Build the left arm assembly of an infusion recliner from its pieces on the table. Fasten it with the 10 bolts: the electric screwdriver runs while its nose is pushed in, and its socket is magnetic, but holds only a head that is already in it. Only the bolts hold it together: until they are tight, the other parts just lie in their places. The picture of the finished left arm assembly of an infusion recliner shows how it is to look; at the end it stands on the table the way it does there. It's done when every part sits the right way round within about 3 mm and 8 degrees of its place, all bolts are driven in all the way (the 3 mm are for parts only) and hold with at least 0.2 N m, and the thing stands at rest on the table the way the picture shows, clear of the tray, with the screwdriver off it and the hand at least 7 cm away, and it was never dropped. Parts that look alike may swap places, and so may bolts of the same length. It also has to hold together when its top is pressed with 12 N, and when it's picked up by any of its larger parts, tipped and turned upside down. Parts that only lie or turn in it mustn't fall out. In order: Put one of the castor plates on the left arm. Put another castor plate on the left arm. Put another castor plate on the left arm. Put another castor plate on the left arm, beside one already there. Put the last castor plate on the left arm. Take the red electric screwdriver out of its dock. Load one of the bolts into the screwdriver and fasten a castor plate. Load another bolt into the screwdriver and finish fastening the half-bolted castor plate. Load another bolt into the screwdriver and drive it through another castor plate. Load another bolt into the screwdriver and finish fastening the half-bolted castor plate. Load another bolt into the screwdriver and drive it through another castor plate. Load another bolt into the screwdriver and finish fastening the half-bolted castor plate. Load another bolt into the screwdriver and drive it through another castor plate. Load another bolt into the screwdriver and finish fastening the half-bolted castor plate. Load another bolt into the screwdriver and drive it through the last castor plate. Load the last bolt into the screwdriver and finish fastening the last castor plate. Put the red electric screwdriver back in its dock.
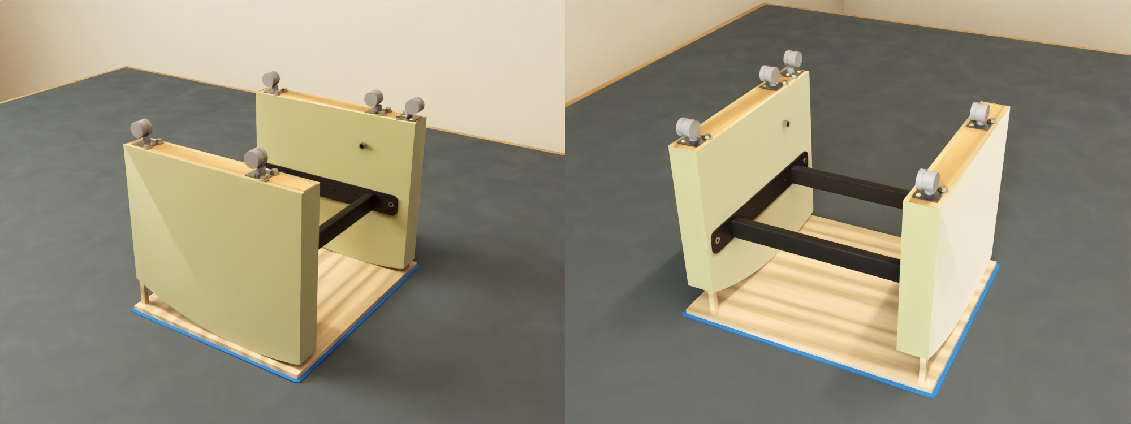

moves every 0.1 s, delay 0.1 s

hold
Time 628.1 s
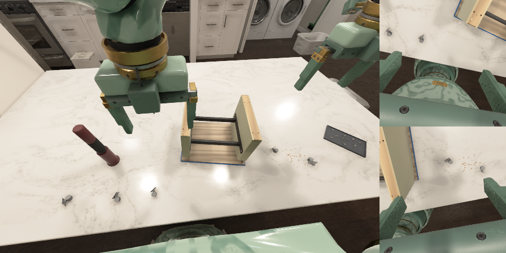C552 R584555325499600501599501511110e628528275 L486555294503600500599497511110e414496284

R500499499
L500500499
hold
R500500500
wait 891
L500500500
R500500499
Re500496498
R500500500
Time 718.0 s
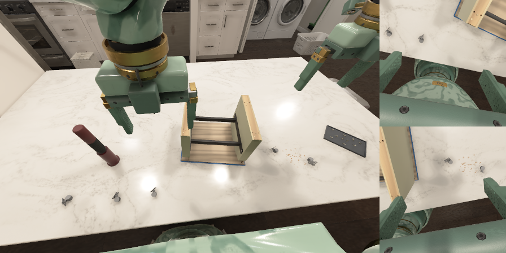C553 R584556325499600500599501511110e628528275 L486556294503600500599497511110e414496284

Re500493497 L500500499e500494501
Re501491496
Re501490495 Le500492501
R500501499e500491495
Re500488495
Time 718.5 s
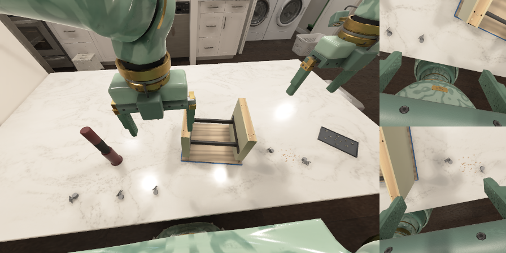C553 R584563329499600500599501511110e628531276 L485563297503600500599497511110e414501287

Re500488495
Re500488495
Re500487495
Re500486495
Re500487496
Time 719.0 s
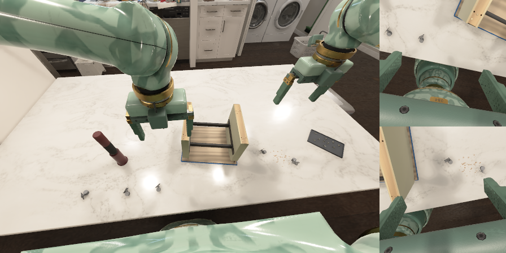C552 R583576334499600500599501511110e628537279 L485576303503600500599497511110e414509293

Re500487496
Re499487496
Re499487496
R500499499e499489497
R500499499e499490497
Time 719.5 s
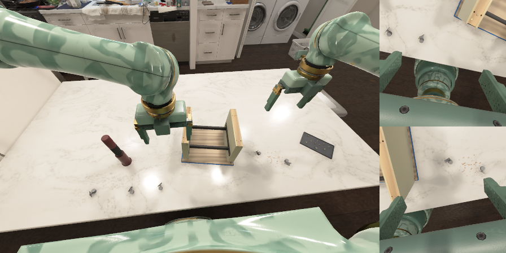C552 R582587338499600500599501511110e627541281 L484587306503600500599497511110e414516297

hold
Re500492498 L500499499
hold
R500497500 L500497500
Re500496499
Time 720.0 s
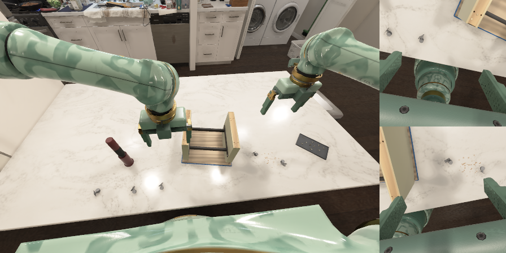C552 R582593339499600500599501511110e626543282 L484594308503600500599497511110e415520298

L500498500
hold
hold
hold
hold
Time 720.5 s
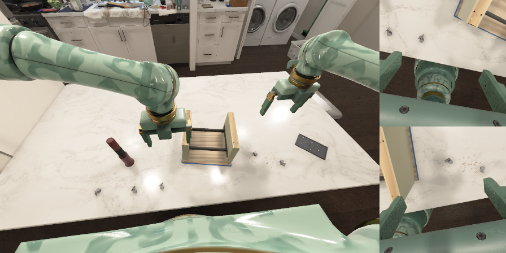C552 R582595340499600500599501511110e626543282 L484595308503600500599497511110e415521299

hold
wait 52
L499502499500502500500
L498506498501507500500
L496512497501514500461
L494521495502523501500
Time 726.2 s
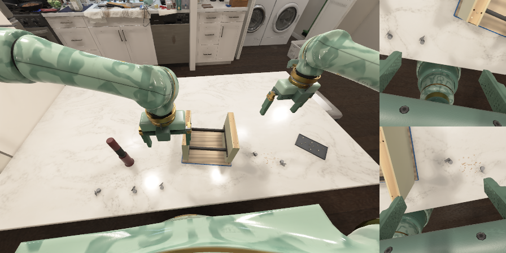C552 R582594340499600500599501511110e626543282 L483596308503600501600497503110e414522299

L491529493503532501460
L489536492504540502500e489538499
R499499499 L489541490504545503500
L488541490504545503500
L488541491503545504460
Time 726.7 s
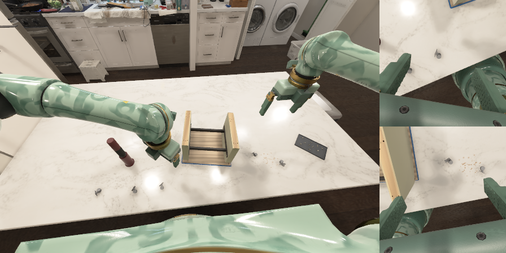C552 R582595340499600501599501511110e626543282 L479616304501600505577502436072e410540299

L488541491504546505475
L488540490504546505500
L488540490503546506500
L488540491504546507500
L489541490504546507500
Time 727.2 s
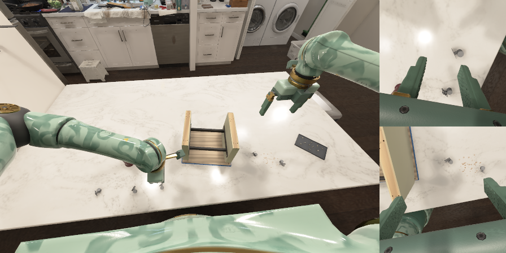C552 R582595340499600501599501511110e626543282 L472639298498599512499512401045e406557294

L489539491503543508500
L490535492503538508500
L492527493502531506500
L494518495501521504500
L496510497501512502500e498508496
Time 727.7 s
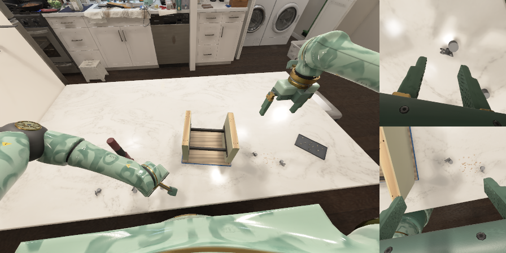C552 R582595340499600500599501511110e626543282 L467658293496598519432511427045e406567291

L499504499501505501500
L500500500
hold
hold
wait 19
R498500499500499501500 L500501500500500500494
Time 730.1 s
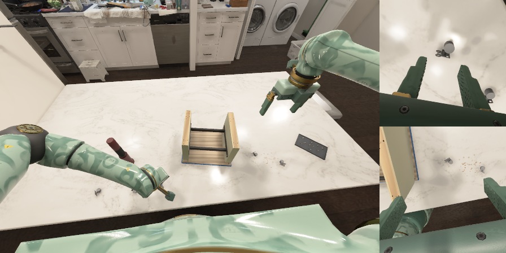C552 R582595340499600500599501511110e626543282 L466660292496598520427511432045e406569290

R493500499500498503500 L500504501
R484501498500496506473 L500507501500499499494
R471502497501493510500 L500511502
R461503495501490514460 L500514503
R454504495502488517474 L500513502
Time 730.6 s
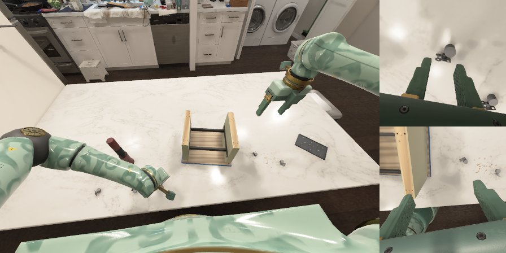C552 R572595339487599500597513519070e626544283 L466664293496598520428511431033e406571289

R449504495503487518463 L500511502
R447503494503487519500 L500507502
R447503493504487520500 L500503500500500500503
R447502494506488520500
R447502494507488520500 L500500500500500500464
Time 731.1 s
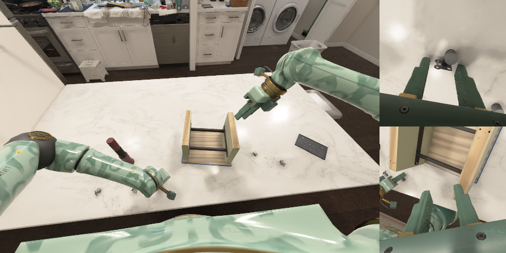C552 R544598335454589498580542543031e622551286 L466668294496598520428511431036e408574288

R447502493507489520500 L500500500
R448502493508490520500
R451503494508491518500
R458504495507493515500 L500499499
R467505496505495510500 L500496500
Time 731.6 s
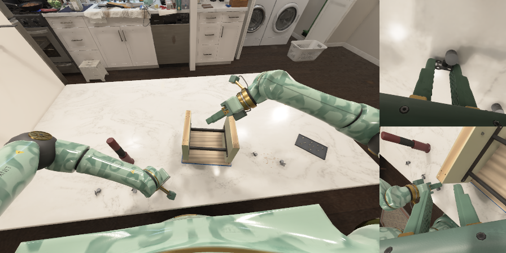C552 R516599332427568497552558563031e615564289 L466668294496598520428511431022e408574288

R476506497503497506500 L501490501
R486505499 L502483502501498499500
R494504500501500501500 L504476504503495496500
L507470509505492493500
L511464513506488490500
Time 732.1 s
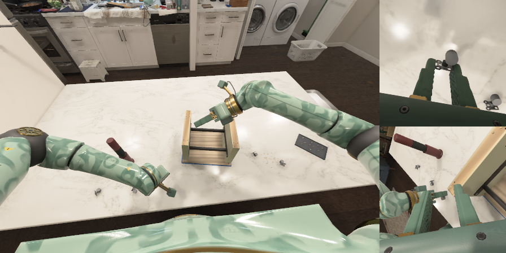C552 R507602331422562497544559567031e609571291 L468659296499597523432516428022e405570289

L515459517508484486500
L517457520509482484500
L518457520509482482500
L518457520508482481500
L518458521507482480500e492496496
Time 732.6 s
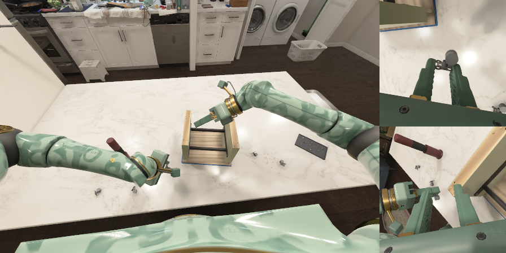C552 R507602331422562497544559568031e609571291 L477636306517590539466543416022e398566287

L519461522506483480500
L521463524506484479500
L523468526505486478500
L526472530504486477500
L527477531503487478500
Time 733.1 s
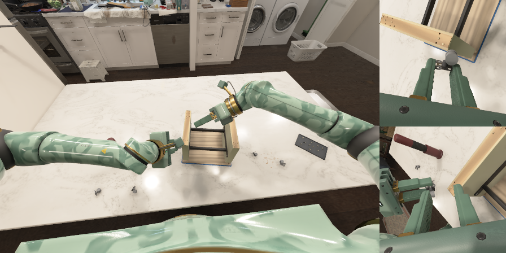C552 R507602331422562497544559568031e609571291 L488616319535575555512555417022e396566285

L526480528503489480500
L521484522502492484500
L514489515502495488500e507506502
L508494509501497493500
hold
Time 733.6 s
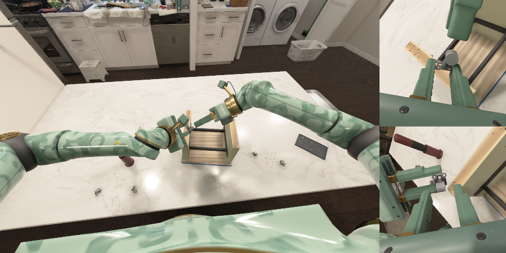C552 R507602331422562497544559568031e609571291 L499607332546561565541550424022e402571286

hold
hold
hold
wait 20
R500500499500500500497
R498501499499501500500
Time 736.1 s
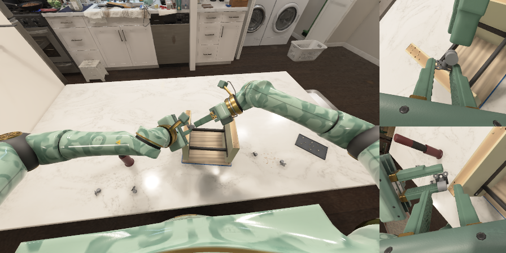C552 R507602331422562497544559568029e609571291 L499607332547560565542549424022e402572286

R495503499499501500495
R492506499499501500500
R491507499498501500500
R491506499
R492506499499500500497
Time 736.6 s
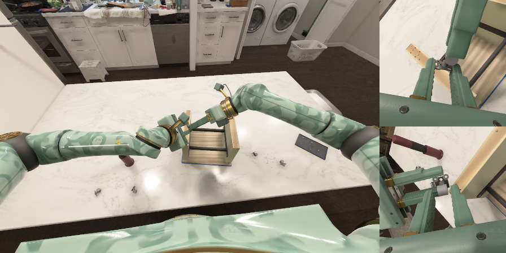C552 R503604331422562496545561565023e607572292 L499607332546560565542549424022e402572286

R494505500
R496503500
R498502499
hold
hold
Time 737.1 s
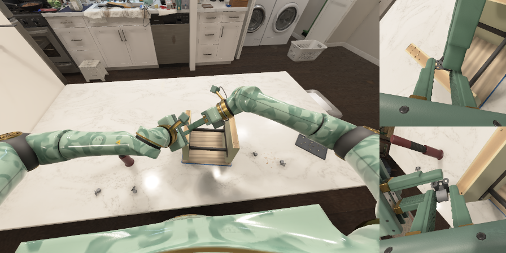C552 R501607331422562496545561565020e605574293 L499607332547560565542549424022e402572286

R500499500501500500480
hold
hold
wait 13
L500500500500500500514
L500500500500500499510
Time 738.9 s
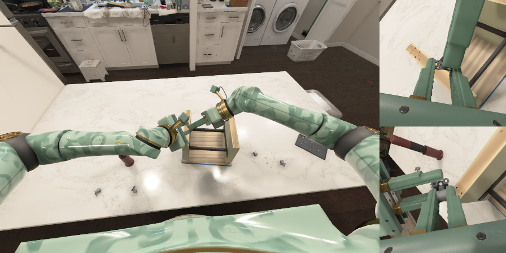C552 R501606331422562496545561565012e605574293 L499607332547560565542549424022e402572286

hold
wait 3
L500499499
L499499498
L497498497
R501498499 L492497493500499500500
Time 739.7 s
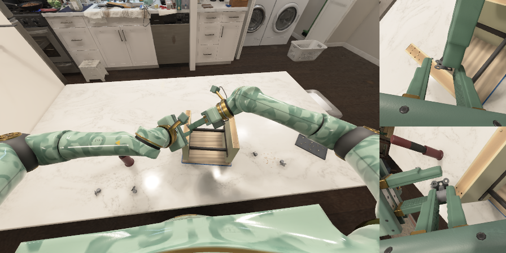C552 R501606331422562496545561565012e605574293 L499607332547560565543549424032e402572286

R503497500 L486497489498498499505
R510496502498501498500 L481502484494494497500
R517495505496503495500 L476510481489489494506
R526498509494507490500 L472518480484482490500
R534503515491511483500 L469526479479476488500e485512476
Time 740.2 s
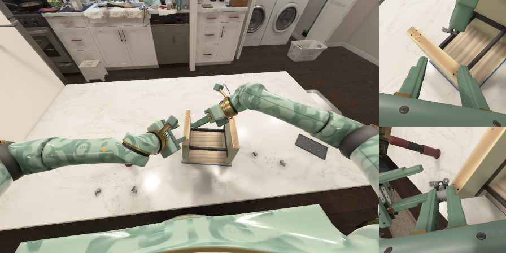C552 R505605332424565496549561562012e607571293 L490608325544563564552539424043e395573280

R540508519489515478500 L467530478477472487500
R544511522488518474500 L466532478477469487500
R546512523489520473500 L466533478479468488500
R548512524491522472500 L466533478480466489505e489509475
R547512524494522473500 L465532477481465490500
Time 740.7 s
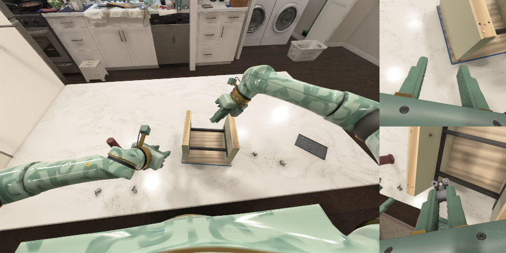C552 R528610343455589499585543531012e609559298 L472625314530579554590495457043e387581265

R543511523496521475500 L465532477482464491500
R535511518498517479500 L466531477484464493497
R526512513499513484500 L466531476485463494500
R515510508500508491500 L466530476487462495500e494504481
R505508503500503496500 L466530476488461497500
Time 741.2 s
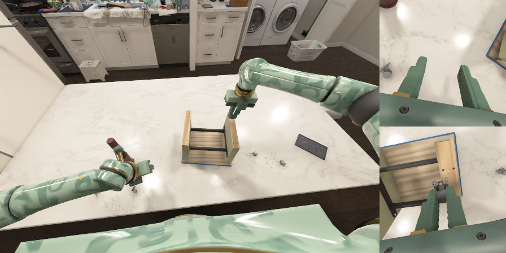C552 R549617354495600500600505496012e603553304 L452643302511591540593476529045e382585251

R501505500 L469529478490463498500
L472526479492467499500
L478520484494474500500
L485513490496483500500
R500500500 L492507495498491500500
